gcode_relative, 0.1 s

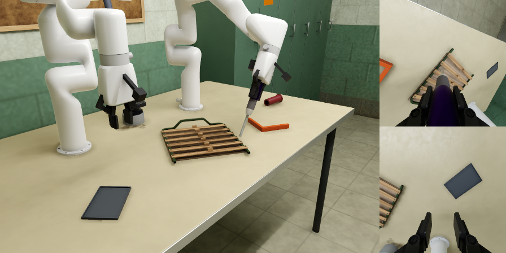R 429 -351 220, 0 0 -100, 0 -100 0, 40. L 530 188 193, -1 -46 -89, 18 -87 45, 36. Camera 1127 -812 512, -64 68 -37, 73 68 -2

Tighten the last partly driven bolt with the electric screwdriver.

T2 G91 G1 X2.6 Y-7.2 Z2.6 A1.8 B-0.1 C0.0 S0.0
